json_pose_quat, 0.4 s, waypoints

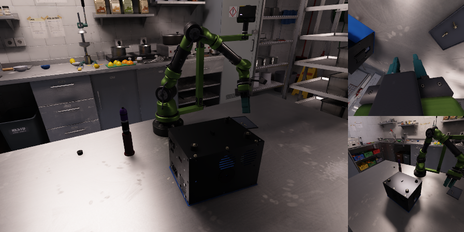R 235 319 132, 41 -17 -90, -51 77 -38, 38. Camera 886 -369 524, -83 38 -42, 43 90 -3
{"arm": {"position": [0.235, 0.319, 0.132], "rotation": [0.172, -0.302, 0.926, -0.147], "gripper": 0.038}}

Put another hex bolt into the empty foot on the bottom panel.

{"arm": {"position": [0.182, 0.376, 0.090], "rotation": [0.118, -0.473, 0.873, -0.015]}}
